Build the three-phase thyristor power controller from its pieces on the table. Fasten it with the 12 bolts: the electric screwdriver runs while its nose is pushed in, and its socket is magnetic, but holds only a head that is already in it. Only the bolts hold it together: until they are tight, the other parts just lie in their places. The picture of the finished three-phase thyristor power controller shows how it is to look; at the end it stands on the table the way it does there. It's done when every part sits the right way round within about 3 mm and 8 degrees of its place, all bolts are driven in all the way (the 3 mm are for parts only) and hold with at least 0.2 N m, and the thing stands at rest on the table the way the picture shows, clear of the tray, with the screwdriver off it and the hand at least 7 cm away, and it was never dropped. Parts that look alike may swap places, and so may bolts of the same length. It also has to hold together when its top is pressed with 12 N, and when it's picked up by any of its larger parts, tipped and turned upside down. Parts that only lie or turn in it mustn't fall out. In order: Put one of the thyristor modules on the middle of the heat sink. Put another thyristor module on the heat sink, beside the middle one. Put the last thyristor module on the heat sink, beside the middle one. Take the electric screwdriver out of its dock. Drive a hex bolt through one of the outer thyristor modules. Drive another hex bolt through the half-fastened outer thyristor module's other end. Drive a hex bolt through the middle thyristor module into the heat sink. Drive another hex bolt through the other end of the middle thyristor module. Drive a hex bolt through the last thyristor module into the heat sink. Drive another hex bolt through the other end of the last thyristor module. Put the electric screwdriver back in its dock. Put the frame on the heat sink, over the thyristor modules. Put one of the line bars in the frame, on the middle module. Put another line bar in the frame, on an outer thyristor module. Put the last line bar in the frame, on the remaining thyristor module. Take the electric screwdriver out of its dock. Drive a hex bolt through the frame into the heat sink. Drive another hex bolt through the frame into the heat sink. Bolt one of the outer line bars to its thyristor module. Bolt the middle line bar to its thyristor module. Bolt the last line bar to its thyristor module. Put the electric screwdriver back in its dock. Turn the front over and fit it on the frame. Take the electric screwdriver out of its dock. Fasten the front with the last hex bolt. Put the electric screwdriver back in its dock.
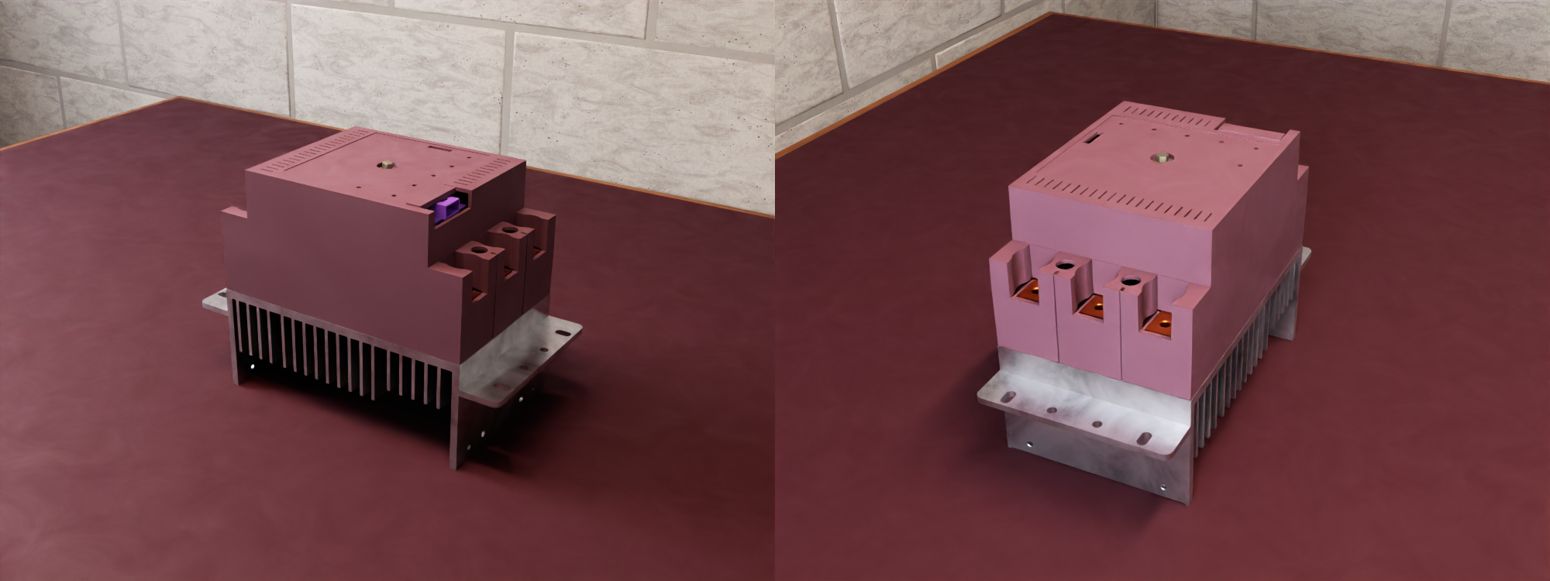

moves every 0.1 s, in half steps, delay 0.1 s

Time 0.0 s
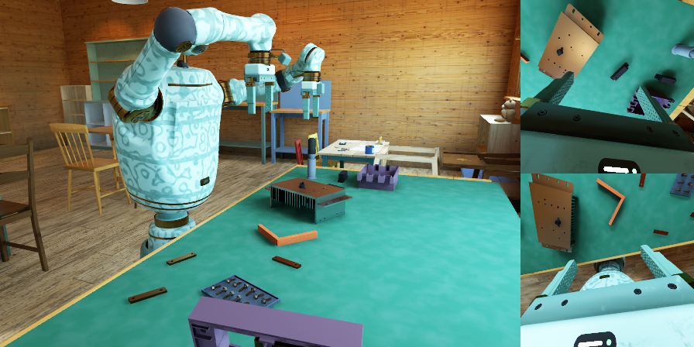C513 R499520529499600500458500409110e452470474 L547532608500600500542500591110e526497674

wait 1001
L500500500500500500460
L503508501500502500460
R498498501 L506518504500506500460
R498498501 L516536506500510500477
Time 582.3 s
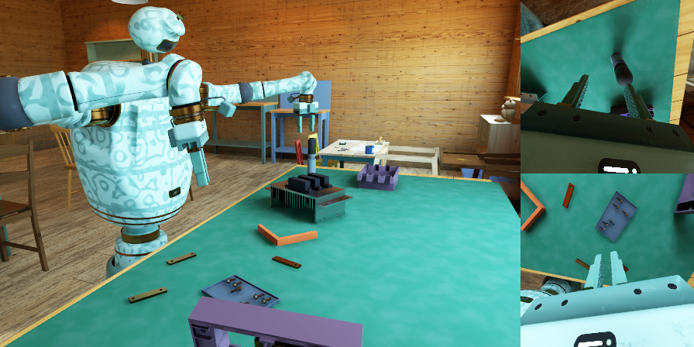C513 R467550442516599499500499400014e392506414 L551553681501600501582499557062e480509669

hold
hold
hold
hold
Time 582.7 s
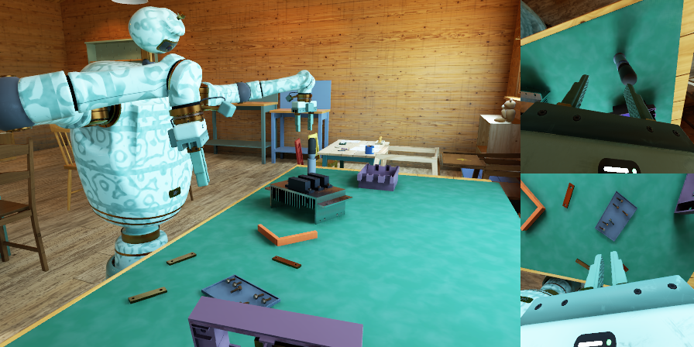C513 R467550442516599499500499400014e392506414 L550553680500600500582500557062e479509670

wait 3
B500499500
B503492500
B508481500
L499496492 B513469500
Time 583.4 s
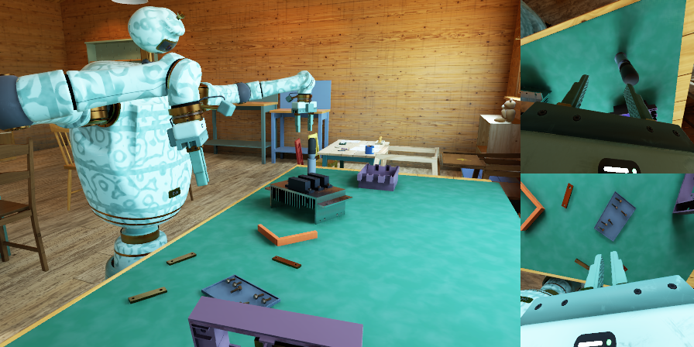C513 R467550441516599499500499400014e392506413 L550553678500600499582500557062e479509668

L499496492 B517458500
B519451500
B521447500
B522445500
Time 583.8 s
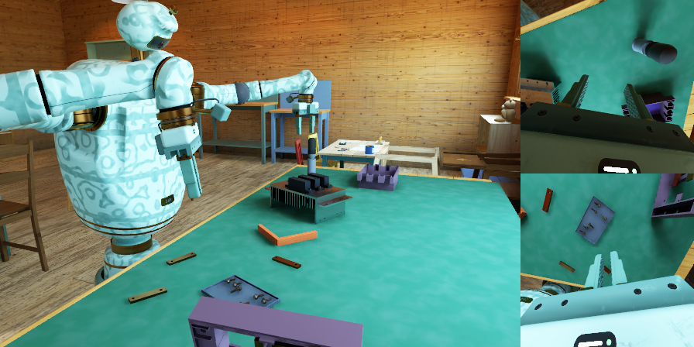C513 R466550419516599499500499400014e391506394 L548553656500600500582500557062e478509650

B522446500
B520451500
B517459500
B512469500
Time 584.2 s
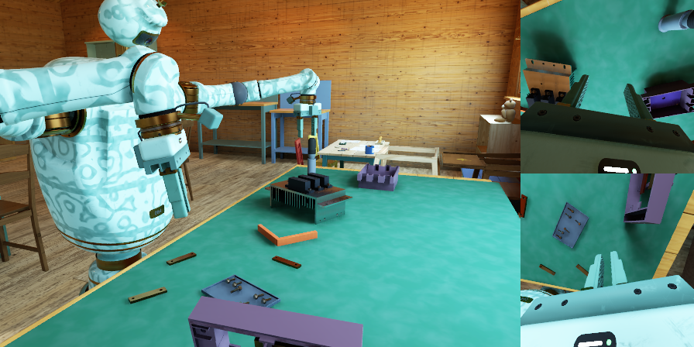C513 R465550394516599500500500400014e389506369 L547553631500600500582500557062e476509625

B507481500
hold
hold
hold
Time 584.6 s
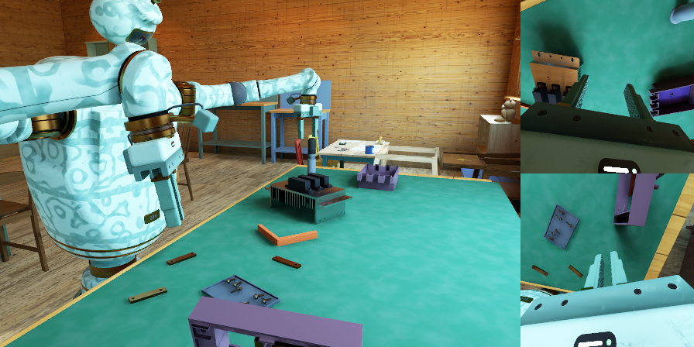C513 R464550387516599500500500400014e389506359 L546553624500600500582500557062e475509615

hold
hold
hold
R501498502
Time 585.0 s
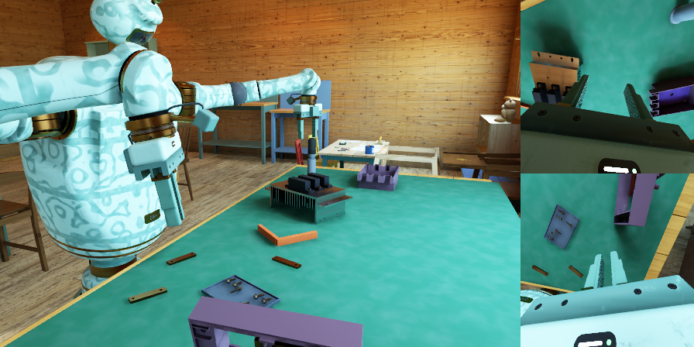C513 R464550387516599500500499400014e389506359 L546553624500600500582500557062e476509615

hold
hold
hold
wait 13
R501500497500504500516
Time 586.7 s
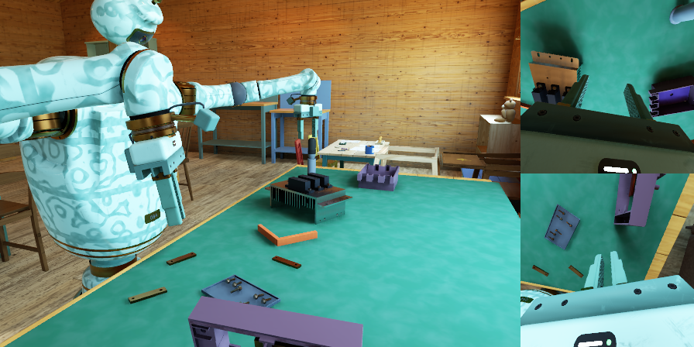C513 R464550388516599499500499400014e389506360 L546553625500600500582500557062e475509615

R505504491503512501500
R514512483507524501500
R524520470512542503500
R533526460517558504500
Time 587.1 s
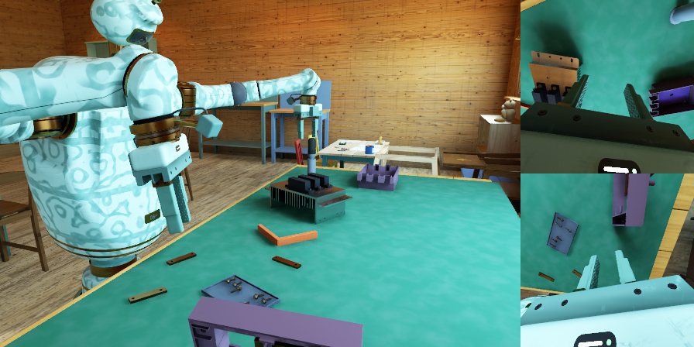C513 R467552385515599501486503401030e390506360 L546553625500600500582500557062e475509615

R540530450519570505500
R544534444521578508500
R546534441520580511500
R546532441520580511500
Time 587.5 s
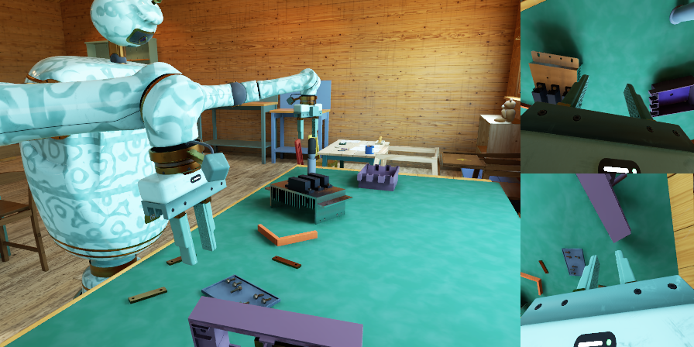C513 R476559374512599509436514424030e396508360 L546553625500600500582500557062e475509615

R545534442518582512500
R545534442516582513500
R546534441515580515500
R545532444515576515500
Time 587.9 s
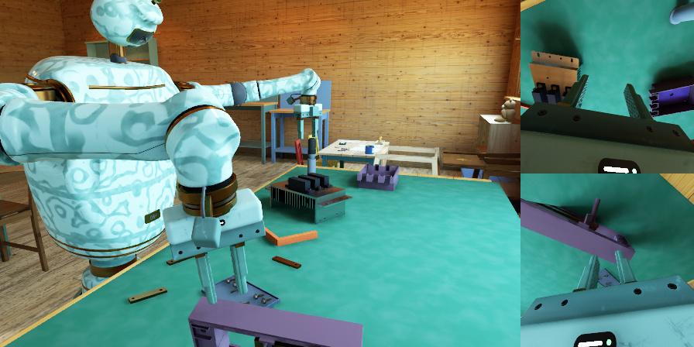C513 R486567361509598517403513478030e407510362 L546553625500600500582500557062e475509615

R541530450513570516500
R533526460510556513500
R523518473506538508500
R513510486502522504500
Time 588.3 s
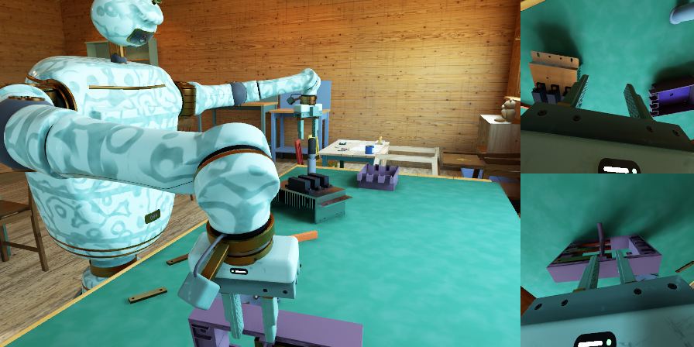C513 R494573351507597524403501525030e424513370 L547553625500600500582500557062e475509615

hold
R501500497498502501500
hold
R500498500500500500500
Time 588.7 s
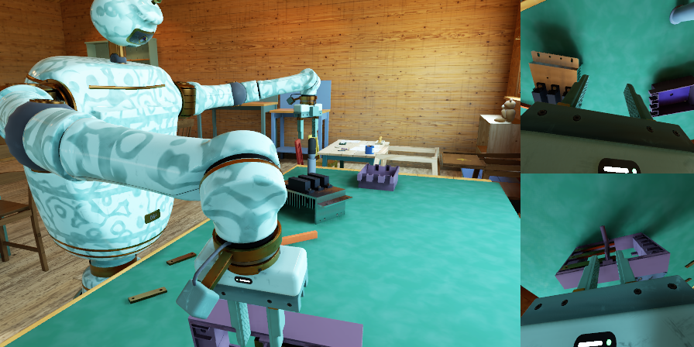C513 R496574349507597523405499532030e428514372 L546553625500600500582500557062e475509615

hold
hold
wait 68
R498504501
R501512502
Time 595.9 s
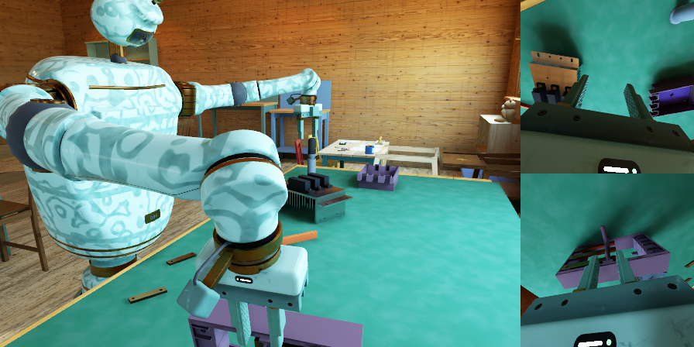C513 R496574349507597523405499532030e429514373 L546553625500600500582500557062e475509615

R504522505
R506536508
R506544508
R504546509497500499500
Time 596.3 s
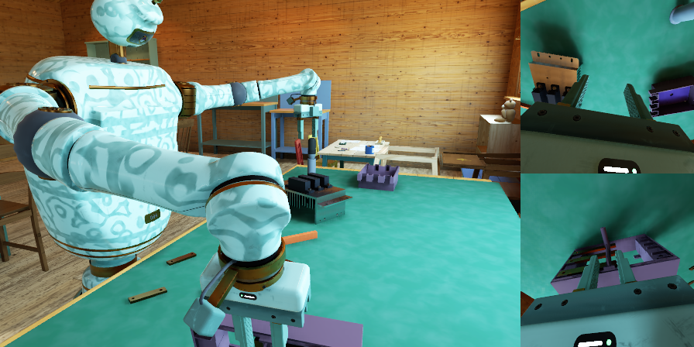C513 R497581351507597523405499532030e430517374 L546553625500600500582500557062e475509615

R501540508
R501532506
R502522506
R502514504
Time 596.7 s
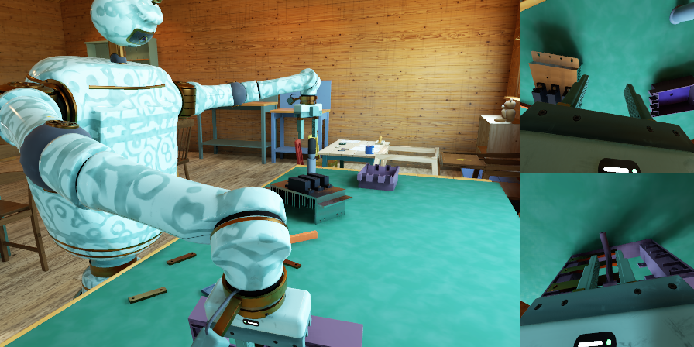C513 R497589352507597522405500532030e431521375 L546553625500600500582500557062e475509615

R501506502
hold
hold
R497498499500500500470
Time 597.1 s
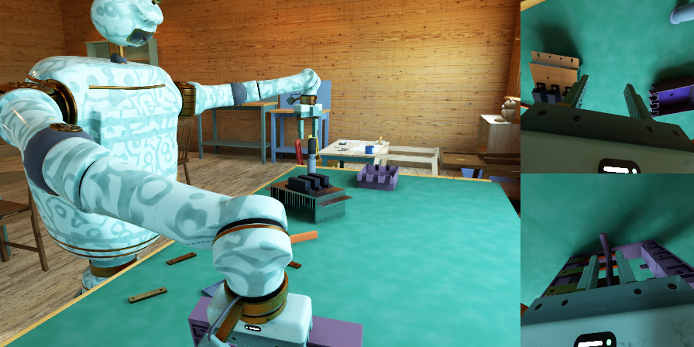C513 R498590353507597522405500532030e431522375 L546553625500600500582500557062e475509615

hold
hold
hold
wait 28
L499498498500500500482
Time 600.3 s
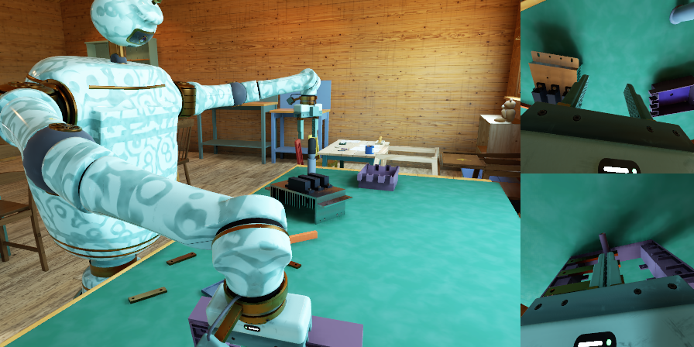C513 R497590352507597522405500532003e431522375 L546553625500600500582500557062e475509615

R499494498 L495498489500502500500
R498484496 L492498477500504500500
R498468494 L486496456498508501500
R497454499503498497500 L479494435496512502500
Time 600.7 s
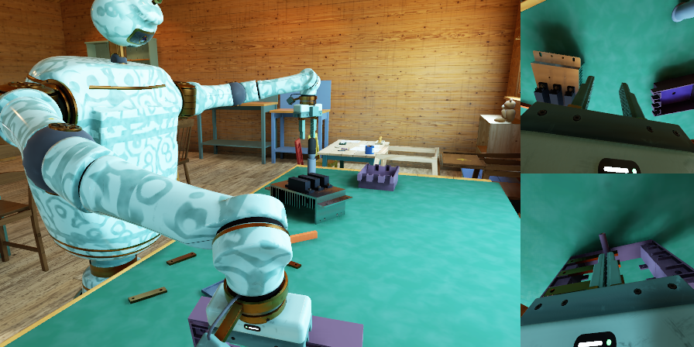C513 R497590352507597522405500532003e431522375 L546553622500600500583500556044e474509616

R497448508506490493500e485470485 L472494419496516502500
R495452519507480491500 L470492409496518502500
R494462537509468485500 L467490403494518502500
R494472553513458479500 L469490402494518502500
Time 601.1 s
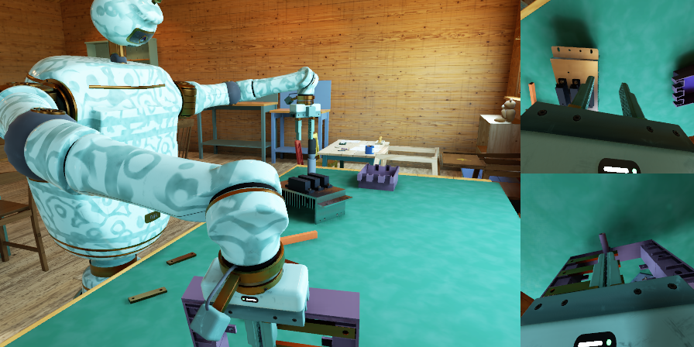C513 R497580354509597524403503524003e427516372 L540551605499600498589501546044e470508618

R496476561514452477500 L471488402494518501500
R498478566513450475500 L471488402494518501500
R499478568513450470500 L471488402494518502500
R496480567513450468500 L469490402494518502500
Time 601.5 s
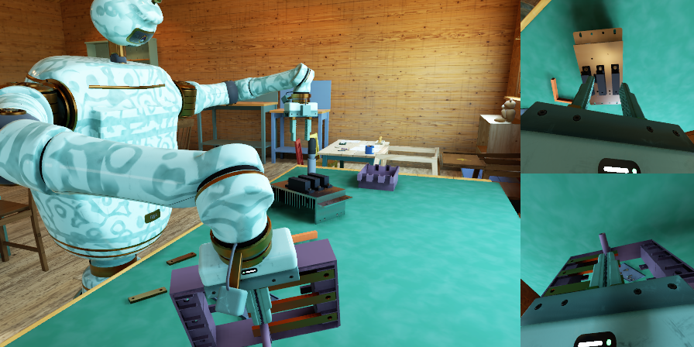C513 R496575366514592536402519489003e419517367 L534549583499600495594503534044e471508617

R494480568511452469500 L468490400494518502500
R493480570510452467500 L470490400494518501500
R495478570511454465500 L468492400494518501500
R496476567510456463500 L466492399494518501500
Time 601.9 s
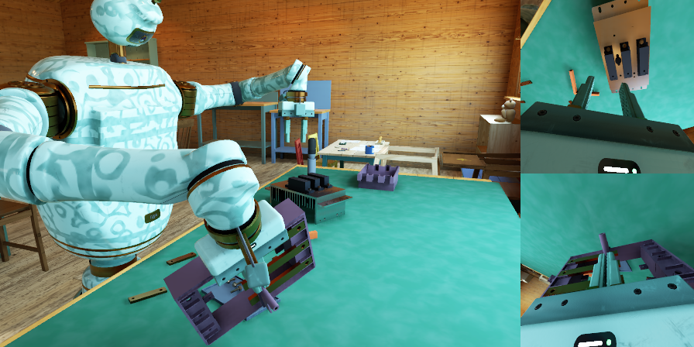C513 R495572381521585548421544457003e412520365 L527547561497600493598505520044e477509614

R496476567508456462500 L466492399494520501500e550502465
R496476567507458460500e486514497 L466492399496518500500
R496478567507460460500 L466492399496518500500
R495478565506460458500 L466490399494518501500
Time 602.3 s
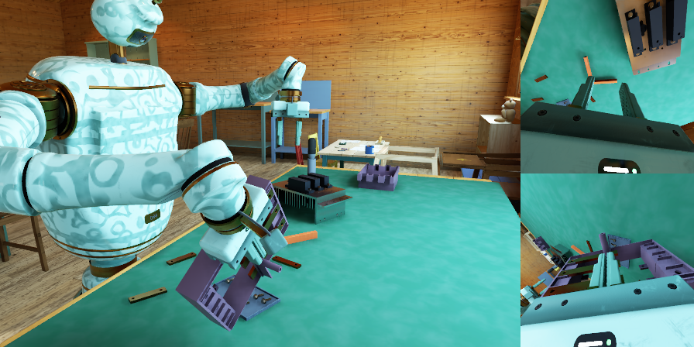C513 R495568396527576560456565438003e407525364 L519546539496599490600505506044e488510606

R493482566505462456500 L469488402494518501500
R492484569504464455500 L472488403494518501500
R492484567503466455500 L472488403496518500500
R493482566502468454500 L470490404495518498500
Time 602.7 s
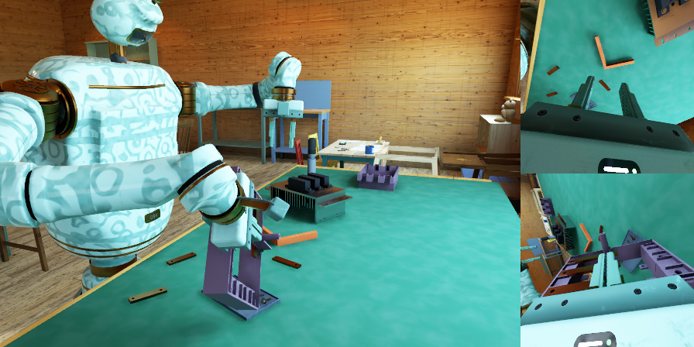C513 R494564410532564570500574432003e404530364 L512544517494599487600505492044e501510592

R492482567504470453500 L469492402493518499500
R491484569503470451500 L470492400493518499500
R495484570500472450500 L470492400493518499500
R496482567500474450500 L473492401493518499500e526506404
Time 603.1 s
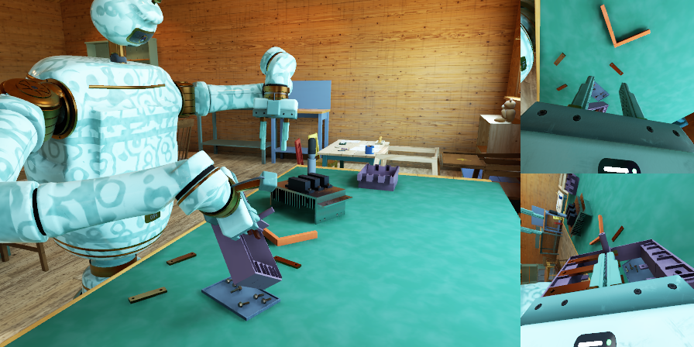C513 R493562425536551578543565437003e402538367 L505542495493599485597504478044e511509573

R493482566500476450500 L472492403495518498500
R493484566499478448500 L468490405495516498500
R493484566499480446500e502544525 L469488413493514499500
R494486563499482446500 L476490428493514499500
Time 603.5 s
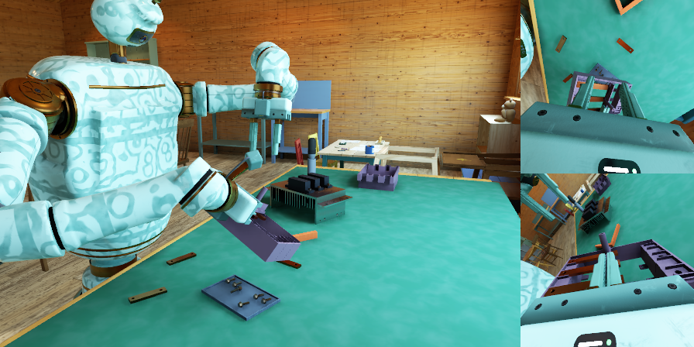C513 R493559440539538584575539447003e403548371 L498540474491598483594502465044e515508551

R495486559499486452500 L483494451495510498500
R494488553500490459500 L492498471497506499500
R496490537499494472500 L496498486497502499500
R496492521500496485500
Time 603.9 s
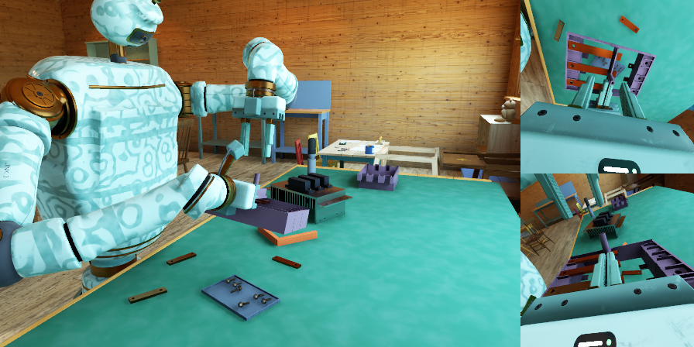C513 R492556452542524587589506455003e403557378 L494539462490598481590501457044e514508539

R498496510501498493500
hold
R498496501
R498496501502500499500
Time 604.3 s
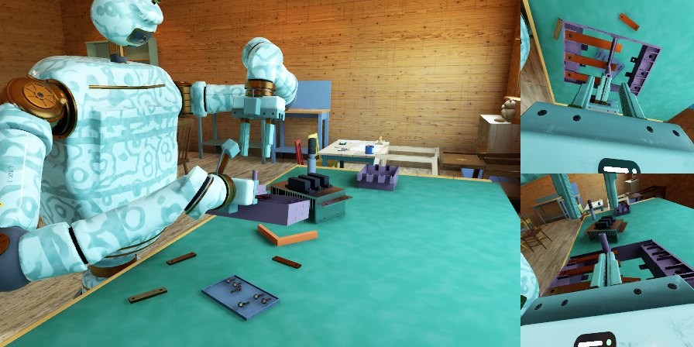C513 R492556455542522588590500457003e404559379 L494539461491598480591500457044e514508539

hold
hold
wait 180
L498504501
L499512498
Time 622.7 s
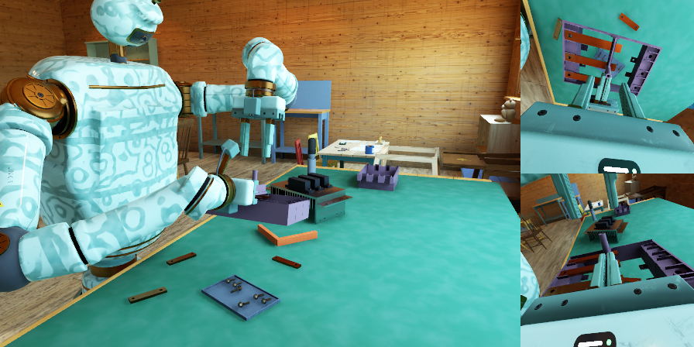C513 R492556455542521588590500457003e404560380 L494539461491598480591500458044e514508539

L498524496e500526496
L498534496
L498540494500502500500
L496542495
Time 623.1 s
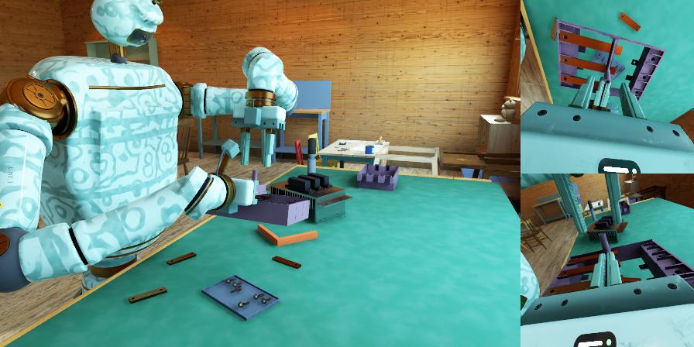C513 R492556455542521588590500457003e404560379 L494546460491598481590500457044e514513538

L494536496
L496528495
L498518496
L498510501
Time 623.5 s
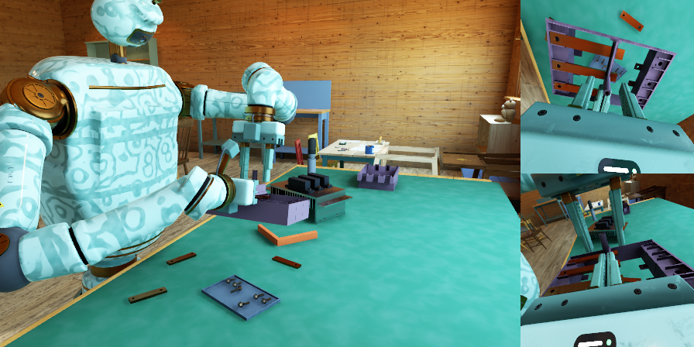C513 R492556455542521588590500457003e404560379 L494553459490598481590500457044e514519538

L498504501
hold
hold
L498498501500500500460
